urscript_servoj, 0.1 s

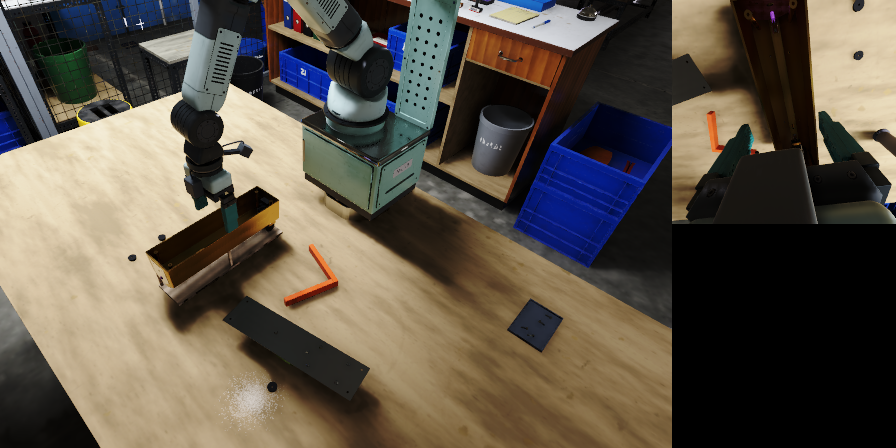R joints 5 35 0 120 0 25 -7, 411 -62 156, 0 0 -100, 5 -100 0, 94. Camera 754 585 790, -55 -48 -68, -69 72 4
servoj([0.0854, 0.6169, 0.0079, 2.0858, -0.0076, 0.4421, -0.1152])
rq_move(0)

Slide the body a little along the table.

servoj([0.0979, 0.6388, 0.0032, 2.0854, -0.0145, 0.4198, -0.1268])
